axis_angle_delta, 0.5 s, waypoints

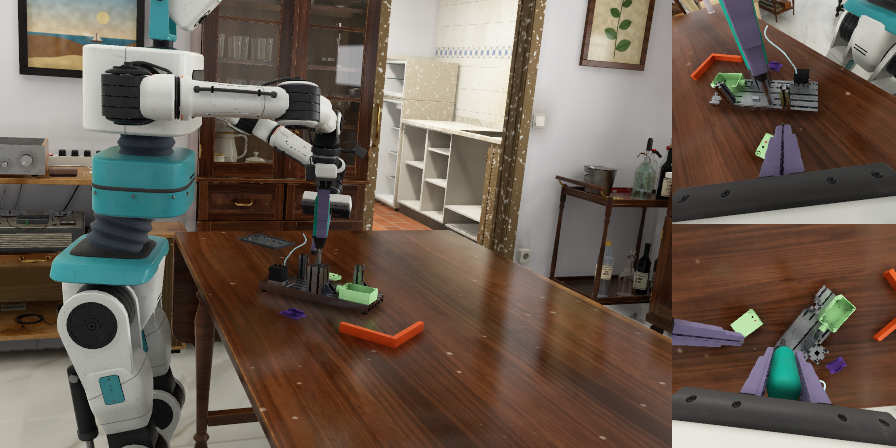R 435 110 915, 1 0 -100, 0 -100 0, 37. L 434 218 839, -18 -68 -71, -97 26 0, 2. Base. Camera 319 -1539 1292, 9 97 -21, 99 -8 7

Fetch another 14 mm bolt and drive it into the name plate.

right position: 0.0 0.0 0.2; rotation: 0.47 -0.88 0.01 0.2; gripper: 0.0
left position: 0.0 0.0 0.0; gripper: 0.0
base: 0.0 0.0 0.0
